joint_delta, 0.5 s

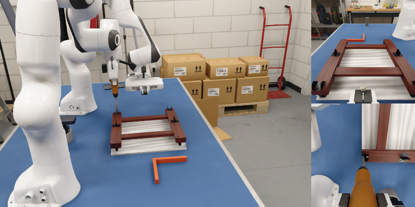R joints 7 10 62 129 -11 46 76, 256 133 228, 0 1 -100, 0 -100 -1, 35. L joints -41 15 39 154 80 67 16, 404 189 140, -1 -96 -26, -100 1 0, 2. Camera 319 -1138 618, 9 92 -38, 99 -12 -3

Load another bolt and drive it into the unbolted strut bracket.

R501503499503497496502465 L502504507502512504493498
